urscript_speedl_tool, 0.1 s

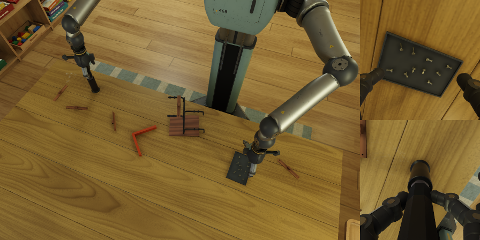R -490 1003 929, -4 100 -1, -14 0 99, 22, tips 0 -21 144, 23 77 145, 0 18 145, -23 81 144. L 317 1065 443, -1 100 0, -12 0 -99, 92, tips 0 57 145, 23 -102 130, 0 -53 147, -23 -101 130. Base. Camera 1143, 0 85 53, 100 0 0

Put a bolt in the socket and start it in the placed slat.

speedl(in_tool([0.000, 0.000, 0.000, 0.00, 0.00, 0.00]), a=5) # right
rq_move(241) # right
set_thumb([0.000, 0.000, 0.000]) # right
set_index([0.000, 0.000, 0.000]) # right
set_middle([0.000, 0.000, 0.000]) # right
set_ring([0.000, 0.000, 0.000]) # right
speedl(in_tool([-0.016, -0.034, 0.030, 0.07, -0.04, -0.97]), a=5) # left
rq_move(154) # left
set_thumb([0.000, -0.040, -0.008]) # left
set_index([0.000, 0.000, 0.000]) # left
set_middle([0.000, 0.044, -0.014]) # left
set_ring([0.000, 0.013, 0.012]) # left
set_base([0.000, 0.000, 0.00])
